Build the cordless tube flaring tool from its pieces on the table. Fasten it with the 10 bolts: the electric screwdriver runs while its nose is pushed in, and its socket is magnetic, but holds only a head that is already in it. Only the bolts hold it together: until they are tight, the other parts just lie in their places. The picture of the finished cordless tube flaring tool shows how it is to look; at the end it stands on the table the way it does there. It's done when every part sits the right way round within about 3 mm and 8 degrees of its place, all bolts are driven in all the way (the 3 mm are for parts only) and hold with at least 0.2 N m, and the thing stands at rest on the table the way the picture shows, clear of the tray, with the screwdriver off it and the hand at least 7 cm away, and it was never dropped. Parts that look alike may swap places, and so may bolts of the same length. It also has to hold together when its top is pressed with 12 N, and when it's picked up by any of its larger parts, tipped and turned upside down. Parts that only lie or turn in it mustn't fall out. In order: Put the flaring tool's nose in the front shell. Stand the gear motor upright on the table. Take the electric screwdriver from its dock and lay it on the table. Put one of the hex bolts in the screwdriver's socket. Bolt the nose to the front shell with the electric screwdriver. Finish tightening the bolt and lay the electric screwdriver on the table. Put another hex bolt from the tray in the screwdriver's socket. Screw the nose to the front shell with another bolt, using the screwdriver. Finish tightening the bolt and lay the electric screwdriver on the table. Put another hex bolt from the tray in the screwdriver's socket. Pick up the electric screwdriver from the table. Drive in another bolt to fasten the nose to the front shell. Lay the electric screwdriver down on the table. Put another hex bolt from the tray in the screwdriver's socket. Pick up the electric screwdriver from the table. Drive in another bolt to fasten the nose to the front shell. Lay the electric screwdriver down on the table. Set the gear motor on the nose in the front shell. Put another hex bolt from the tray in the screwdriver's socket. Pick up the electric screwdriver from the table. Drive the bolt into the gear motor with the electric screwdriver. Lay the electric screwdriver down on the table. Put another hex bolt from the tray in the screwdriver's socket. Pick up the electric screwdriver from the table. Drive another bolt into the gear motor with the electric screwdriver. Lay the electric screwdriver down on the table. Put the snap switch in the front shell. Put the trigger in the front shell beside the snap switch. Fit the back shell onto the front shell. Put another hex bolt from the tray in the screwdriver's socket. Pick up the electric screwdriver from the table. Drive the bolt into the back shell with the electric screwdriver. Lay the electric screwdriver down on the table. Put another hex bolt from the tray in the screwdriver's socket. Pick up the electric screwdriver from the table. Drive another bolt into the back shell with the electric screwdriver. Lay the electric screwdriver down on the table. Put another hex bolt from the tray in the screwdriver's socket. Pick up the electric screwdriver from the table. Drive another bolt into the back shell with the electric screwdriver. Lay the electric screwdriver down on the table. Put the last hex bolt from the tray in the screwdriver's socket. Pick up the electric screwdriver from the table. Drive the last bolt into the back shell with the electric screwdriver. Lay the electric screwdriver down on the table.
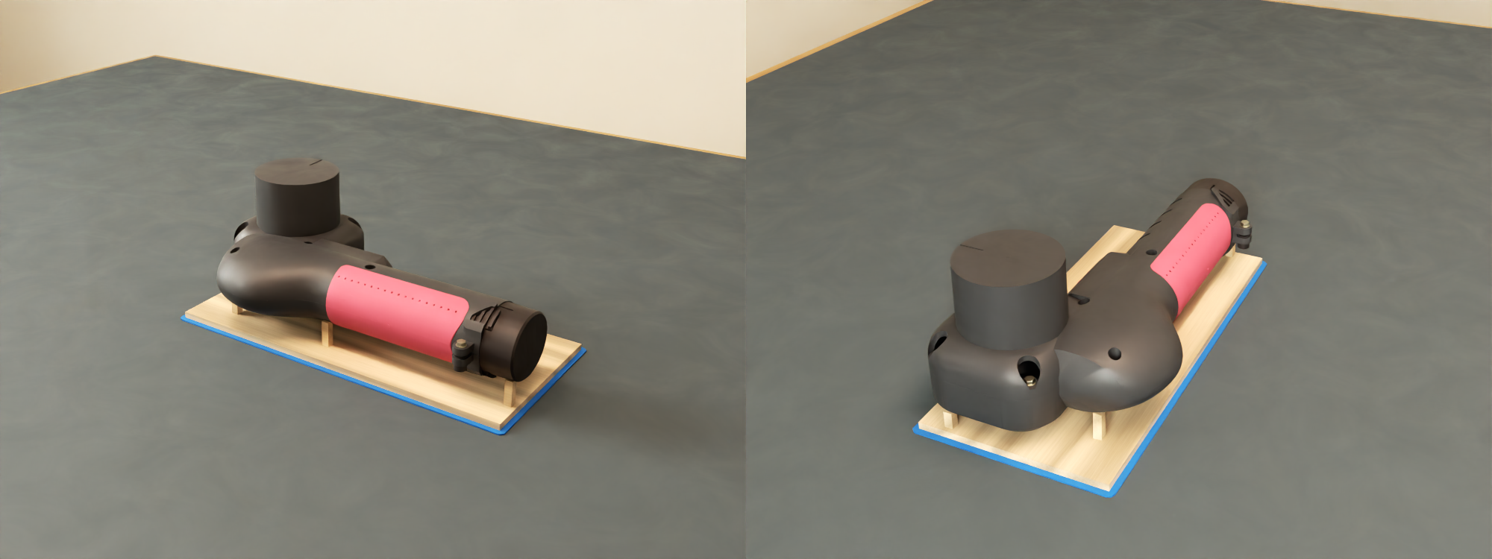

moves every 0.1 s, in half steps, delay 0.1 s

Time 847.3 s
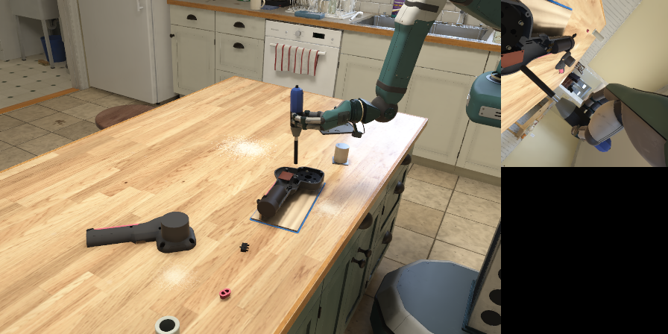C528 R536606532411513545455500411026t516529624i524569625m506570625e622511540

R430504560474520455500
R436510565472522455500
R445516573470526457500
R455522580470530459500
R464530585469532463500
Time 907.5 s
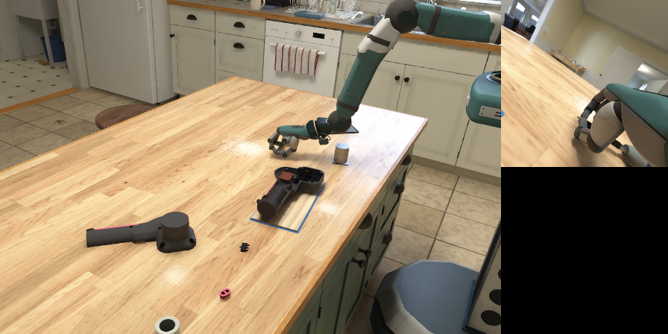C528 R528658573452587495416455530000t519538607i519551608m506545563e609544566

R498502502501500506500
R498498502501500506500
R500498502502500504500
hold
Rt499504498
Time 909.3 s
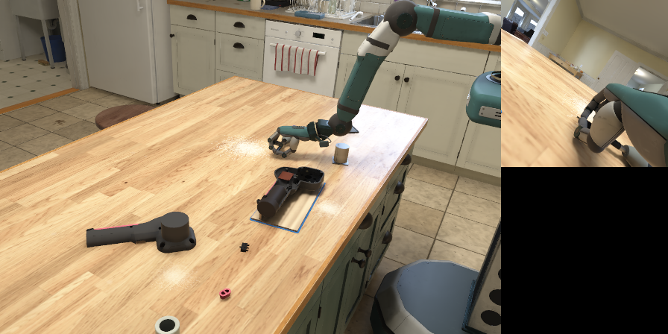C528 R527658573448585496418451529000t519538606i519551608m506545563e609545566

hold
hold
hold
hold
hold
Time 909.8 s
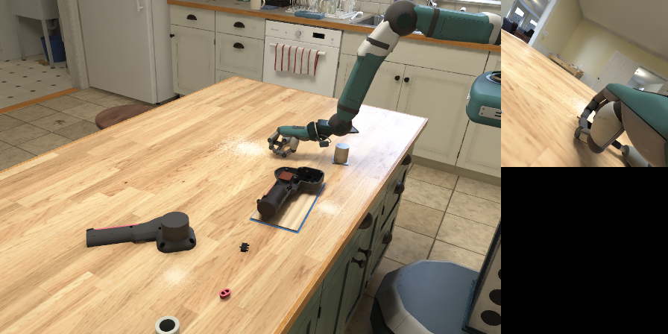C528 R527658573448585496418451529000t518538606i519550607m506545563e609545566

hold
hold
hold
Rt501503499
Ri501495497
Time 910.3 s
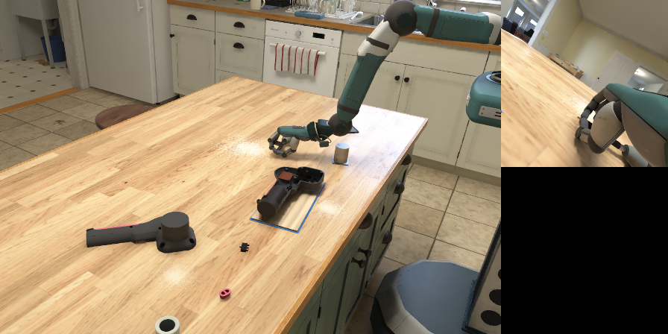C528 R528658574448585496418451529000t517538606i519550607m506545563e609545566

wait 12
Rt501504498
hold
hold
hold
hold
hold
hold
hold
hold
hold
hold
hold
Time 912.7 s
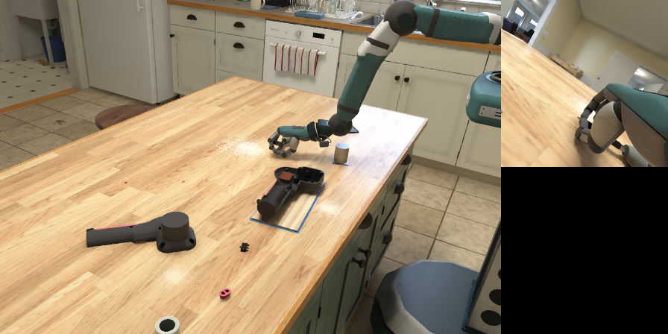C528 R528658573448585496418451529000t517538606i519550607m506545563e609545566

hold
hold
Rt502504498
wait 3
Rt501504498
hold
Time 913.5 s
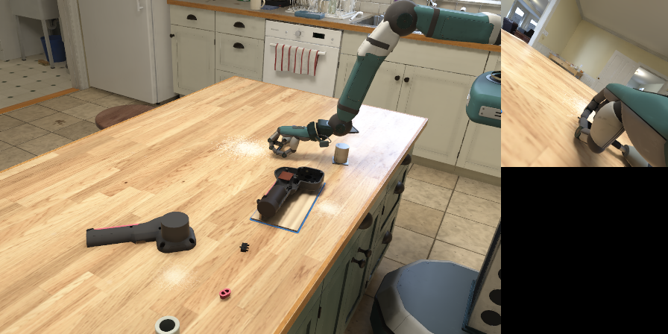C528 R528658573448585496418451529000t518538606i519550607m506545563e609545566

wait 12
Ri501496498
hold
hold
hold
hold
hold
hold
hold
hold
hold
hold
Rt501505497
hold
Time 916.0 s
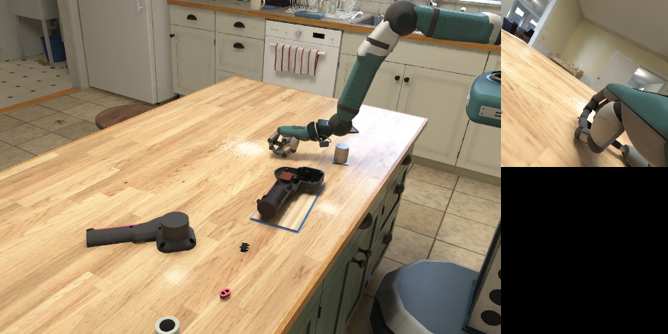C528 R528658573448585496418451529000t518538606i520550607m506545563e609545566

hold
hold
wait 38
R500500500498500496500
R500500500495502488500
R498498500494502481500
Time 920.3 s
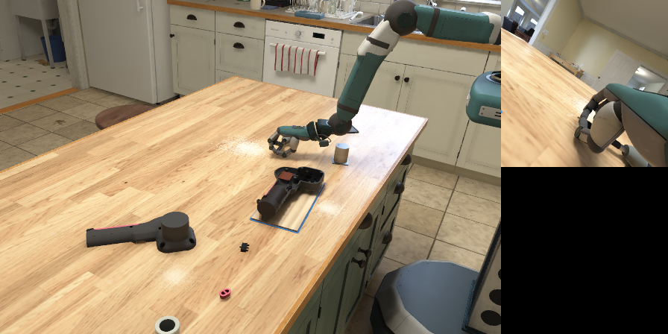C528 R528659573450587495417454530000t518538606i520550607m506545563e609545566

R498498500494502479500
R498500502494502477500i500497498
R498500502494502477500
R498500502494502477500
R498500502494502477500
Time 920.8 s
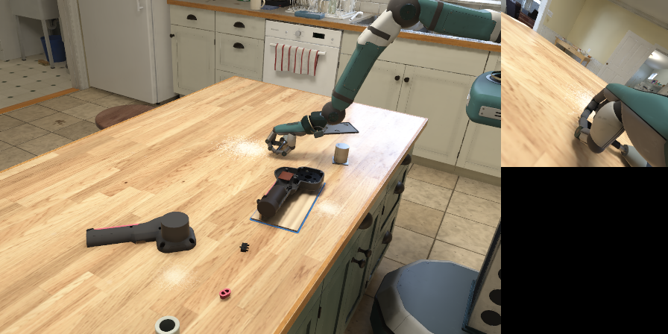C528 R528659573469595490410474534000t518538606i519550607m506545563e610539566

R498498502494502477500
R500500502492504477500
R500500502492504477500
R500500502494502477500t501505497
R500500502496502480500
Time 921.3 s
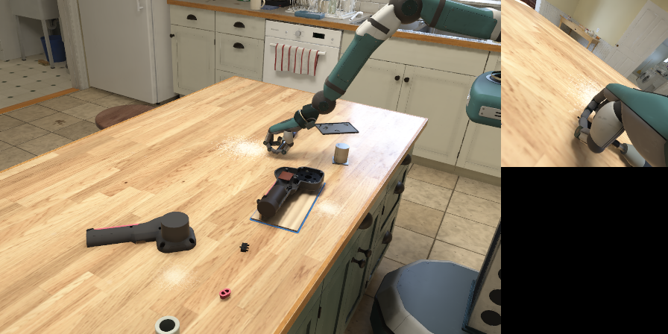C528 R528659573487598486407493537000t518538606i519550607m506545563e611537566

R500502502496502480500
R498502502496502478500
R498502502494502477500
R498500502496502478500
R500500502496502478500
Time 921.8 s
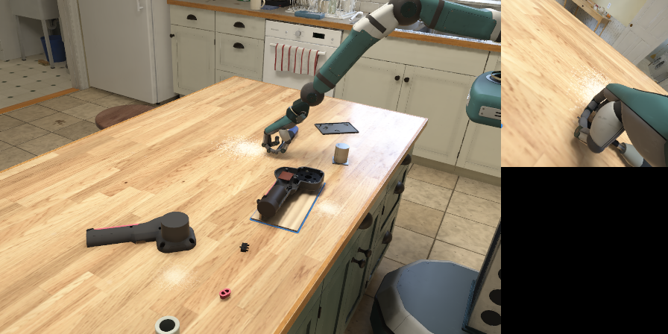C528 R529659573507598481409514539000t519538606i519550607m506545563e611539566

R500500502496502478500
R500500502496502478500
R500502502496502478500
R498502502496502478500
R498502502496502478500
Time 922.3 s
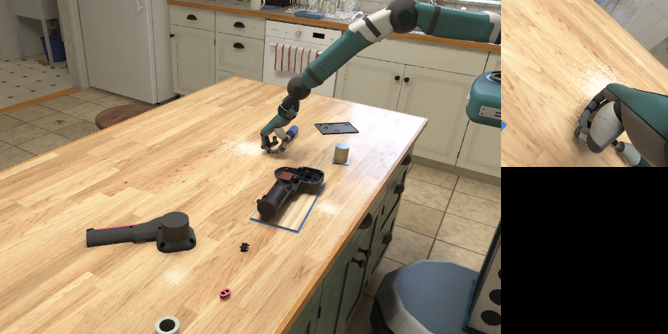C528 R529659573525594477414532539000t519538606i519550607m506545563e610543566

R498502502496502480500
R498502500497500484500
Rt500504498i500498500
Rm500499501
Ri500497499m500499502
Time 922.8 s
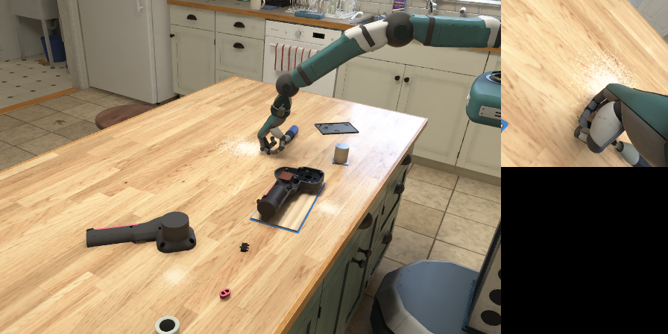C528 R529660574537589475419544538000t519538606i519550608m506545563e609553567

Rt500505497m500500501
hold
Rm500501499
hold
Ri501496498m500500499
hold
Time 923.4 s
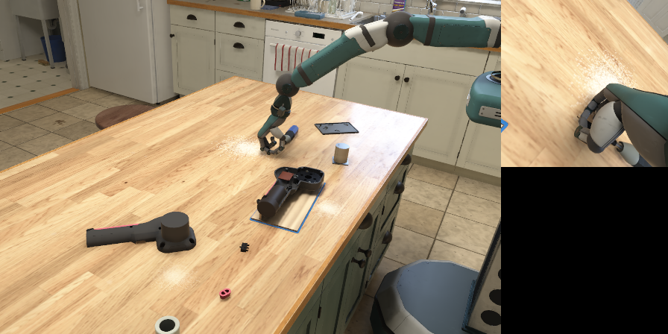C528 R529659574537590475419544538000t519538606i519550608m506545564e609553567

hold
hold
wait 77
Ri500497498
Rt500504497
Ri500498499
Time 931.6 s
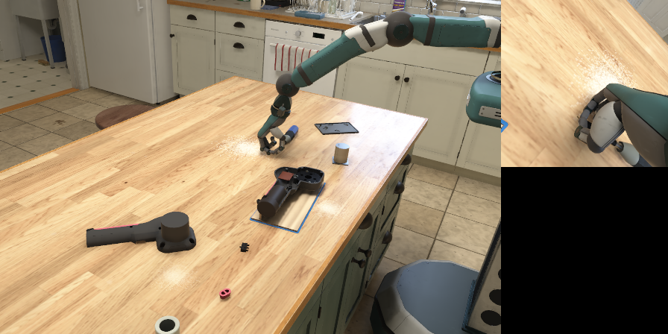C528 R529659574537590475419544538000t518538606i520550608m506545563e609553567

R496502496
R495502493t500504498m500500501
R497502494
hold
Rm500500501
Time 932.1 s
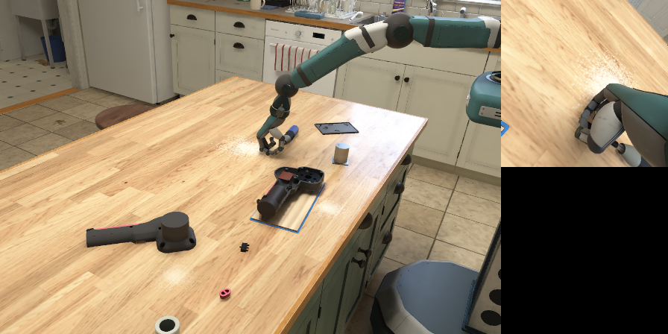C528 R528660573537590475419544538000t518538606i519550608m506545564e609554566

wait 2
Rt501503498i500498499
Rt500501500i500499500
Rt500499500i500501500
Rt500497500i500503500
R500500500t500494501i499505500
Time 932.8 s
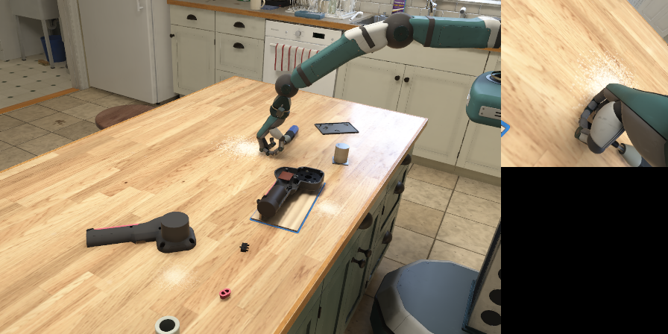C528 R528660572537590475419544538000t518537606i519551608m506545564e609554566

Rt500492502i499509500m500499503
Rt500492502m500499505
Rt500498499m500501504
Rt500503499i499503501m500501504
Rm500501503
